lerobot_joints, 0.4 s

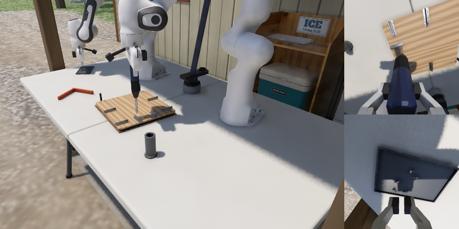R joints -76 22 17 140 -20 21 -199, 329 -748 52, -2 1 -100, 36 93 1, 8. L joints 17 -9 20 144 5 44 10, 424 94 238, 1 -1 -100, -38 -93 1, 33. Camera 945 966 587, -56 -67 -48, -77 64 0
{"right_j1.pos": -75.7, "right_j2.pos": 22.2, "right_j3.pos": 17.1, "right_j4.pos": 140.3, "right_j5.pos": -20.4, "right_j6.pos": 20.7, "right_j7.pos": -199.3, "right_grip.pos": 10, "left_j1.pos": 16.6, "left_j2.pos": -9.4, "left_j3.pos": 19.6, "left_j4.pos": 144.1, "left_j5.pos": 5.0, "left_j6.pos": 44.5, "left_j7.pos": 10.4, "left_grip.pos": 42}

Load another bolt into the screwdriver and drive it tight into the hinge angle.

{"right_j1.pos": -76.9, "right_j2.pos": 24.5, "right_j3.pos": 17.0, "right_j4.pos": 139.6, "right_j5.pos": -22.8, "right_j6.pos": 18.2, "right_j7.pos": -199.7, "right_grip.pos": 22, "left_j1.pos": 16.6, "left_j2.pos": -9.6, "left_j3.pos": 19.7, "left_j4.pos": 144.0, "left_j5.pos": 5.0, "left_j6.pos": 44.7, "left_j7.pos": 10.4, "left_grip.pos": 0}
